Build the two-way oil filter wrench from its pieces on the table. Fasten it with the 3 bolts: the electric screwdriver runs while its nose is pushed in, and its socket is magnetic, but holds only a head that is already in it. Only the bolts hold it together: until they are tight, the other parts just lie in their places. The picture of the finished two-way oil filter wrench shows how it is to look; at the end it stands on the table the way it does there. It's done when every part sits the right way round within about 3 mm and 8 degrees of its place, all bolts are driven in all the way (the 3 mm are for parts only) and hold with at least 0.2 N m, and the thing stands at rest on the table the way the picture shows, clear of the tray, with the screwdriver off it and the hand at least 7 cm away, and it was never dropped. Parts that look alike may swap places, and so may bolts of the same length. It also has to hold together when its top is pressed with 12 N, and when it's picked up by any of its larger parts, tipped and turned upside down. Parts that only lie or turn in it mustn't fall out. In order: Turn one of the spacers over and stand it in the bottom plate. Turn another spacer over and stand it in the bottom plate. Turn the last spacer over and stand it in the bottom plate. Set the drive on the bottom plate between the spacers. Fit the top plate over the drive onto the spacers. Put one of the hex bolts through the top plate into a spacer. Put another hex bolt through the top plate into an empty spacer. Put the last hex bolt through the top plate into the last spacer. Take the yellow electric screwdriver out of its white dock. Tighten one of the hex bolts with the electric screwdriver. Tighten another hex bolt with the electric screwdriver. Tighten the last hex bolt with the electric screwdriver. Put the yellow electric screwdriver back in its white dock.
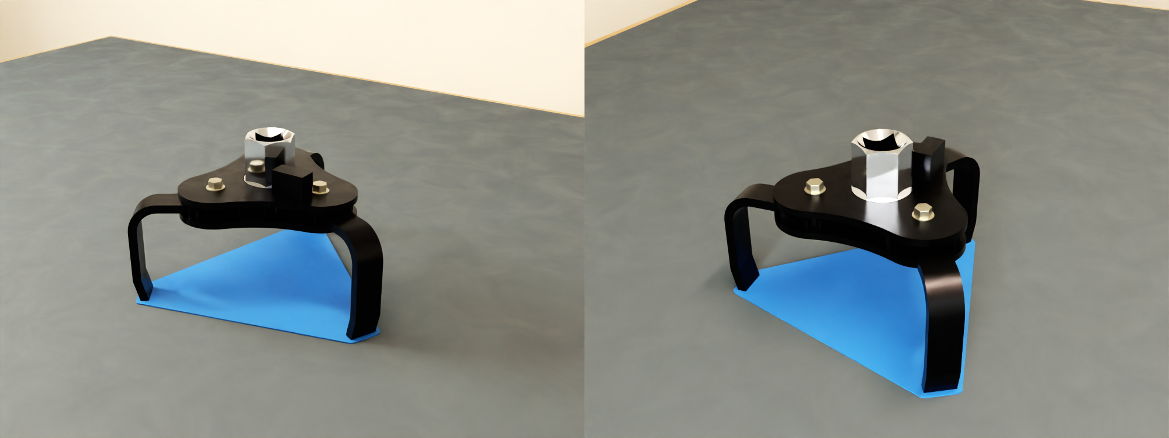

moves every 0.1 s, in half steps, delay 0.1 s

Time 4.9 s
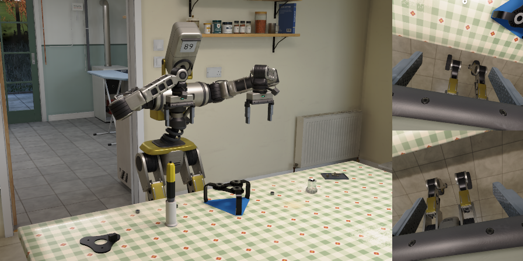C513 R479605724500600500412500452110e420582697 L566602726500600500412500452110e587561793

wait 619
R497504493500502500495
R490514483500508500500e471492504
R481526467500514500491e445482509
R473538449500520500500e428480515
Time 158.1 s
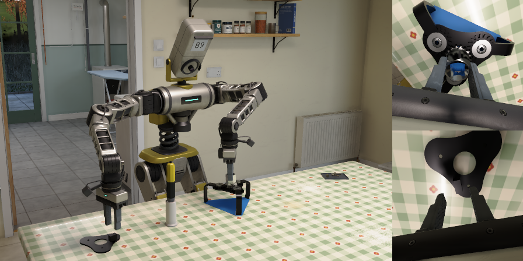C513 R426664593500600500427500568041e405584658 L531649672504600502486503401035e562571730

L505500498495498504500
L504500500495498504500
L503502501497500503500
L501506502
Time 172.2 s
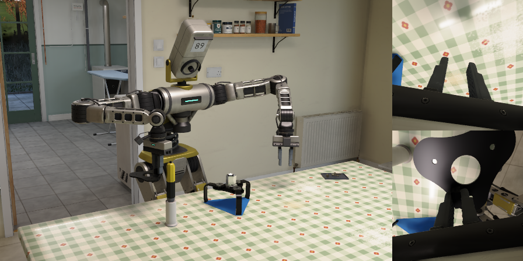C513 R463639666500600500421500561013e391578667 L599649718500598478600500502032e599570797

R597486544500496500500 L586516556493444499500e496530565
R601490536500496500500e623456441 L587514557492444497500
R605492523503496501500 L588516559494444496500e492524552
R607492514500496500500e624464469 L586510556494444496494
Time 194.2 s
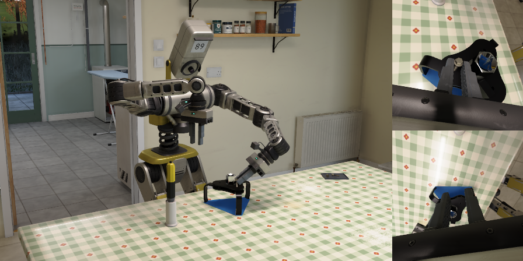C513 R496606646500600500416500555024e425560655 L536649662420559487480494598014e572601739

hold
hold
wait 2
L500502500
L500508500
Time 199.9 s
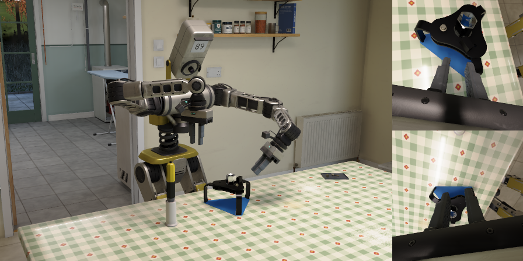C513 R496606646500600500416500555024e425560655 L559644678438578493484497599026e588590755

L581518564504508470500e528470549
L583516564505508472500
L583514564503506472500
L584516565503506472500
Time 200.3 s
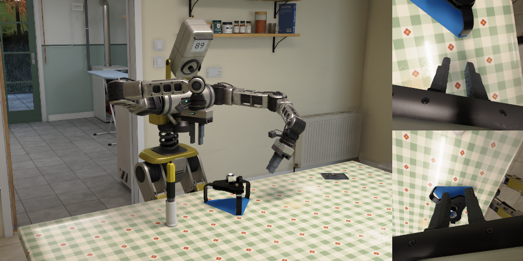C513 R496606646500600500416500555024e425560655 L577648693457590498488497599026e594584766

L584514565504506470500
L584514565504506470500
L586512565502506471500
L586512565502506471500
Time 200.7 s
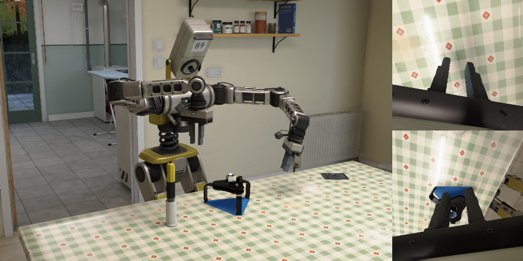C513 R496606646500600500416500555024e425560655 L596651707478598501492497600026e598581778

L583512564500506471500
L582512562499506472500
L583514564500506471500e504490553
L585512563500506470500
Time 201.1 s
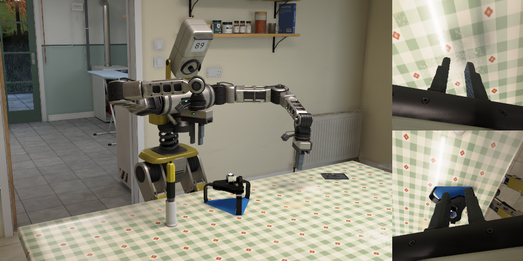C513 R496606646500600500416500555024e425560655 L615653721500600501496499600026e600579790

L584512561500506470500
L582512562499504472500
L582510562499506472500
L583510564500506470500
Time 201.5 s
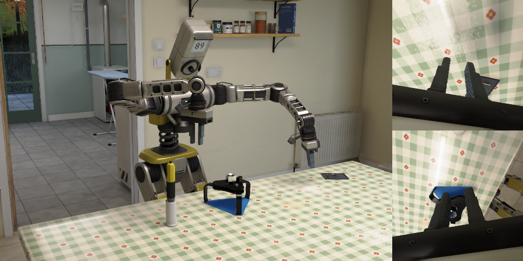C513 R496606646500600500416500555024e425560655 L633656735521598500500500600026e599580801

L583510564500506470500
L585508563498506470500e494502540
L585506563498506470500
L580506561499504472500
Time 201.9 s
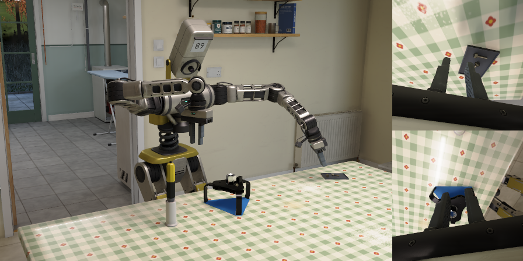C513 R496606646500600500416500555024e425559655 L652658749543590497505500600026e598581811

L564518550500504476500
L549530535500504480500
L527534521
L510532509
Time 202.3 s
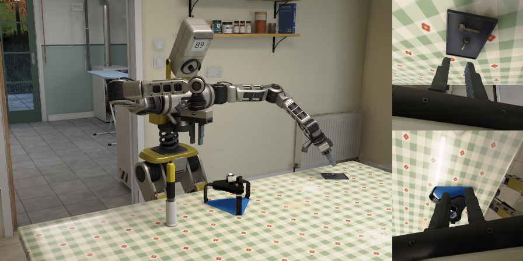C513 R496606646500600500416500555024e425559655 L665663759557582496508499600026e597584813

L501520502
hold
hold
L500500500
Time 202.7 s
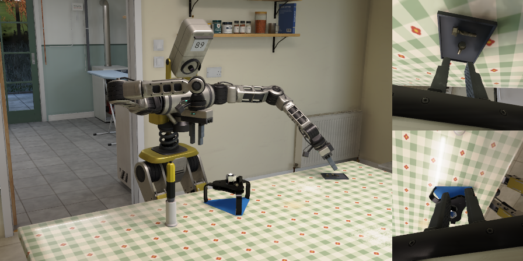C513 R496606646500600500416500555024e425559655 L665666759557582496508500600026e597585812

hold
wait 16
L500502500499500498494
L501514502
L500526504
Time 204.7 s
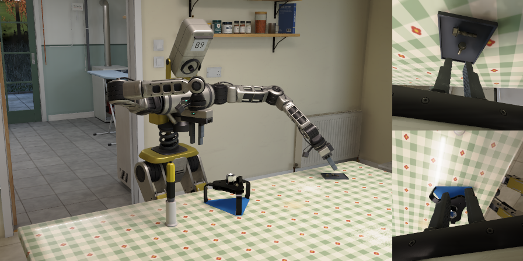C513 R496606646500600500416500555024e425559655 L665667759557582495508500600020e597585812

L501528502
L501524502
L500520500
L500518500
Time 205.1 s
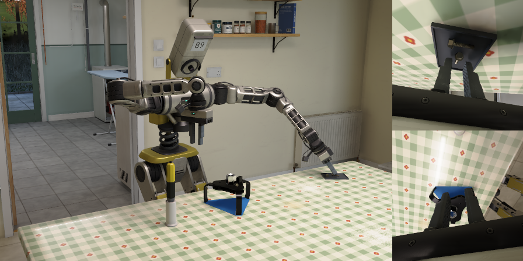C513 R496606646500600500416500555024e425559655 L666673760557582495508500600020e598588810

L500510500
hold
hold
L500500500500502500480
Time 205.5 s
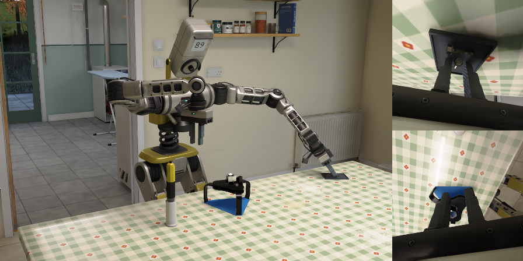C513 R496606646500600500416500555024e425559655 L666674760557582495508500600020e598588809

hold
hold
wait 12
L500494500
L499480498501502502500
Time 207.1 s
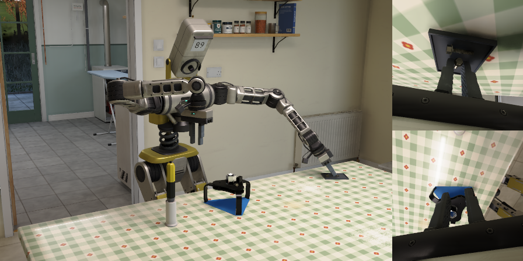C513 R496606646500600500416500555024e425559655 L666674760557582495509500600014e598588810

L497464497502514504500
L489448490504534509500
L474446481504552514500
L449460464505562515500
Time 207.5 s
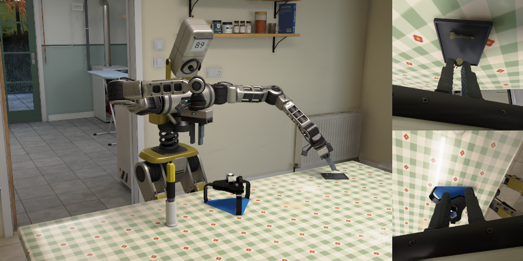C513 R496606646500600500416500555024e425559655 L663664757549585484532499595014e596584817

L429478453507564516500e493484518
Re500504500 L419484451511564515500
L414488451512566512500e500490500
Re501506502 L415488452512566512500
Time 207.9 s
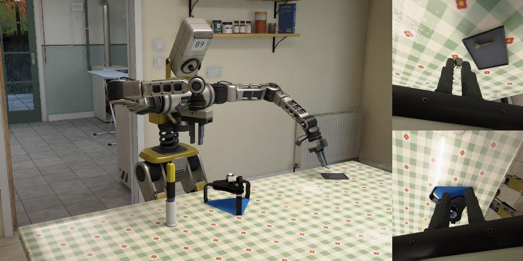C513 R496606646500600500416500555024e425559654 L645660747529591471573499568014e595582820

L417484452514566511500e508486479
Re501506502 L416488454517566510500
L417482452518566505500e511482462
Re500506500 L415488457517566503500
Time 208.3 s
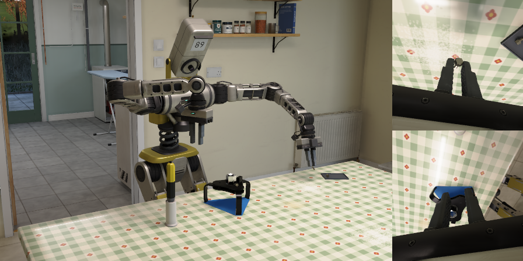C513 R496606646500600500416500555024e425559655 L627657737508596474597499524014e597580815

L419484455517564503500e511480451
Re501508502 L418488460518564501500
L422482458516564497500e508478439
L421488461518564496500
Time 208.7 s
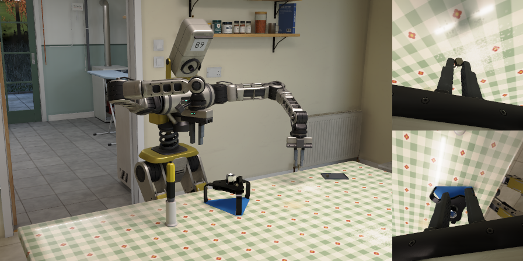C513 R496606646500600500416500555024e425560655 L609654728497599486597499475014e599577803

L425482455516564493500
L426486456516564491500
L428484456513564490500
L428484456511564491500
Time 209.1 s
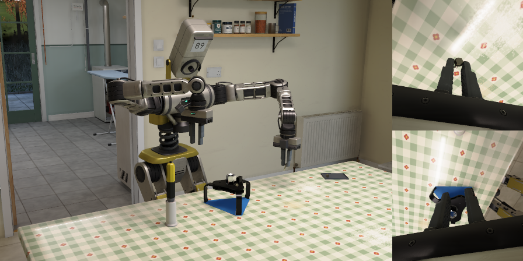C513 R496606646500600500416500555024e425559655 L593650718500600498573499432014e599573787

L428484456510564489500e485476421
L429484453509564485500
L428484451506564484500
L428484451506564484500
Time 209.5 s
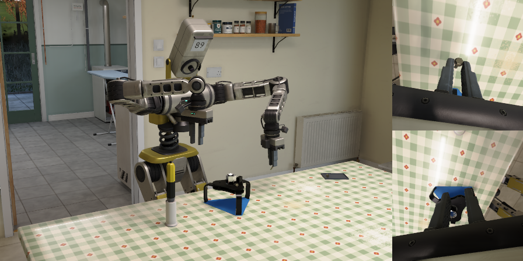C513 R496606646500600500416500555024e425559655 L577646708512599503532499405014e595569770

L427482449503564483500
L427482449499564483500
L427482449497564484500
L426482448495564485500e454478442
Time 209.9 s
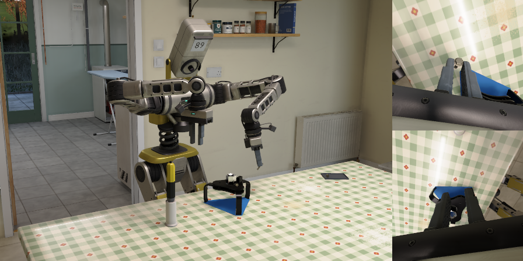C513 R496606646500600500416500555024e425559655 L560642697524597495482499402014e586565755

L424482447494564483500
L424484447493564484500
L429488449490560487500
L441500456491552491500
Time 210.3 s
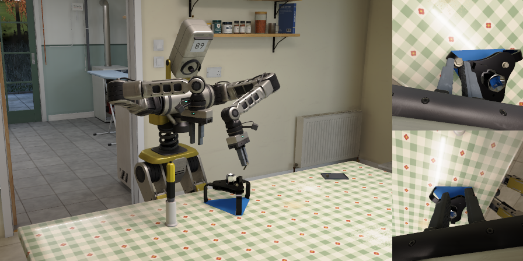C513 R496606646500600500416500555024e425560655 L544639685529593476439499421014e577562744

L458512470495538494500
L478524486497518497500
L491524495
L499514498
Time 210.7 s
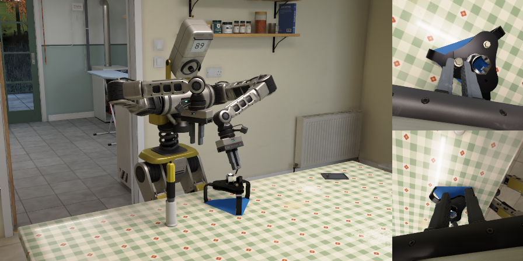C513 R496606646500600500416500555024e425560655 L538643681527591469426499433014e574564740

hold
hold
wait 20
L500502500
L500510500
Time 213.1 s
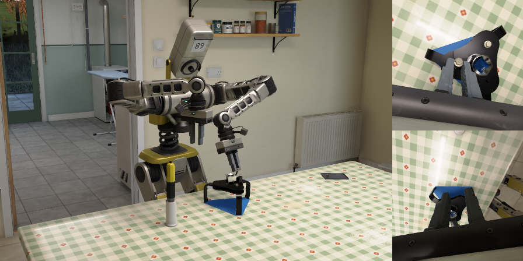C513 R496606646500600500416500555024e425560655 L538643681527591469426499433014e574565740

L500518500
L502518499
L502514499
L500510500
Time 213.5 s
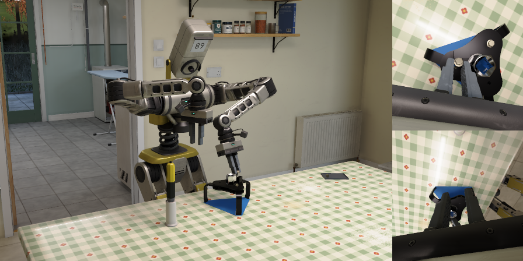C513 R496606646500600500416500555024e425560655 L538647681527591469426499433014e574567740

L500506500
L500504500
L501504502
L502504499
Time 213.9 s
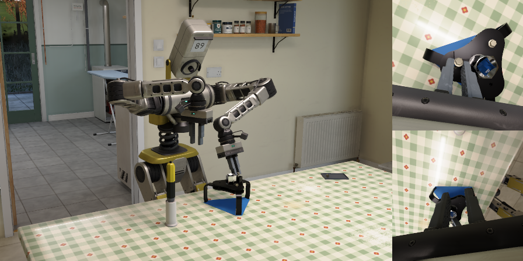C513 R496606646500600500416500555024e425560655 L538648681527591469426499433014e574567739

L502504499499500498500
L500502500489500490500
L499500503478500479500
L497500503473500475500
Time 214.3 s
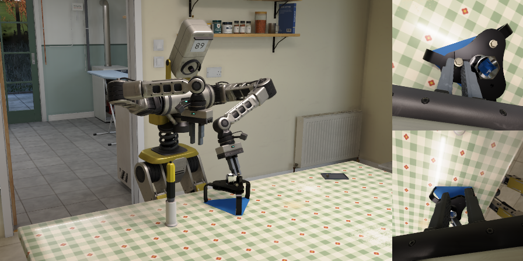C513 R496606646500600500416500555024e425560655 L538649681532587464426499433014e572567738

L497502503474500476500
L495504504476500480500
L495504504481500482500
L496502502489500490500
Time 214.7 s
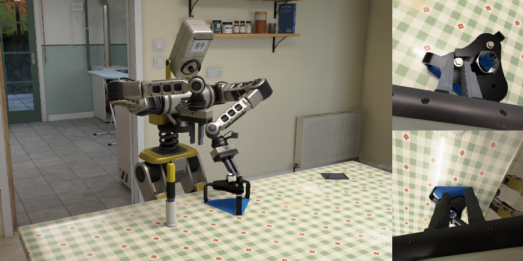C513 R496606646500600500416500555024e425560655 L537649682546572448426499433014e566568733

hold
hold
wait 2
L500502500
L500506500
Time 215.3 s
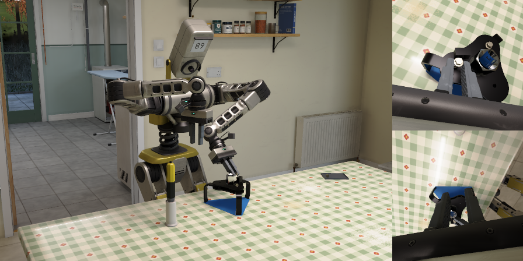C513 R496606646500600500416500555024e425560655 L537649682548569446426499433014e565569733

L500510500
L500510500500500500514
L500506500500500500505
hold
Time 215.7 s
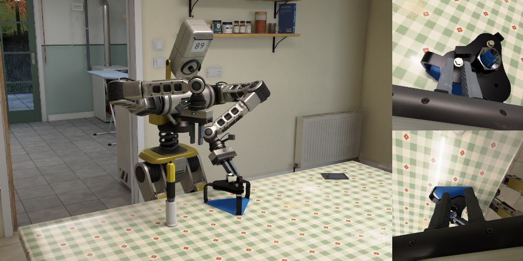C513 R496606646500600500416500555024e425560655 L537651682548569446426499433028e565570732

hold
hold
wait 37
L497492503
L495480504
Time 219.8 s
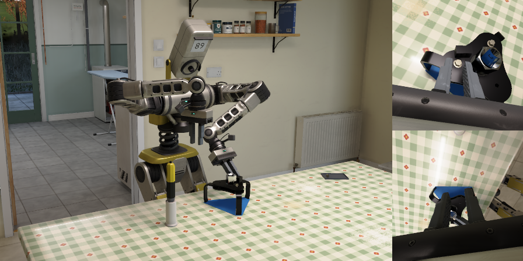C513 R496606646500600500416500555024e425560655 L537651682548569446426499433019e565570732

L495462504
L497446503
L499440503
L499442503
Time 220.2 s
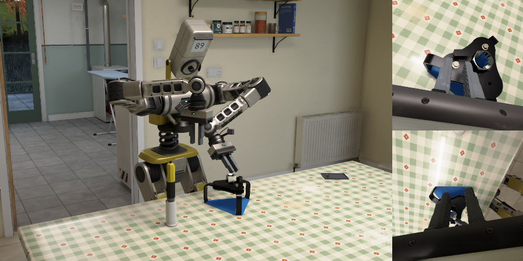C513 R496606646500600500416500555024e425560655 L536642683548569446426499433019e566562735

L500454500
L500468500
L500484500
L500494500
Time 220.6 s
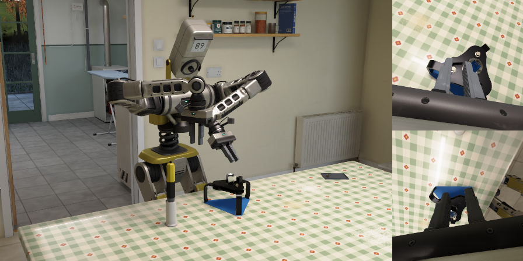C513 R496606646500600500416500555024e425560655 L536633683548569446426499433019e567558737

hold
hold
hold
L499500498 B500500496
R488500499500502500500 L490500493500504500500 B500500484
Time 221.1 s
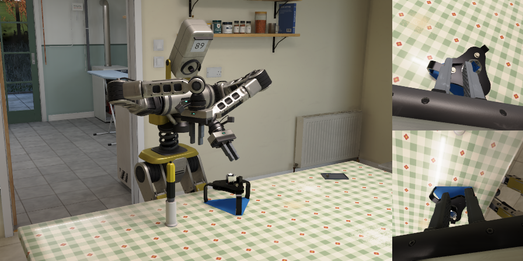C513 R496606646500600500417500555024e425560655 L536632683548569446425499433019e567558737

R469500494500508500500 L478500486500508500500 B500500467
R450500492500512500500 L464500479500510500500 B500500451
R443500495500512500500 L457500478500512500500 B500500441
R452500500500510500500 L463500481500512500500 B500500436
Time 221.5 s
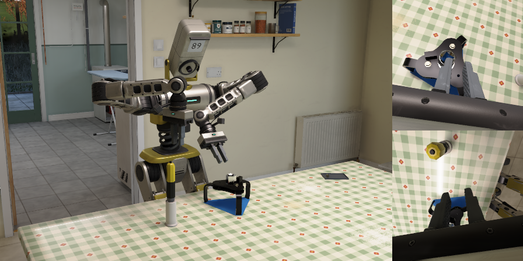C513 R470606644500600500430500571024e401562665 L517632672535569437413499450019e558558723

R470500502500506500500 L475500489500508500500 B500500437
B500500442
R508500499 L505500502500498500500 B500500453
R526500495500494500500 L522500505500494500500 B500500468
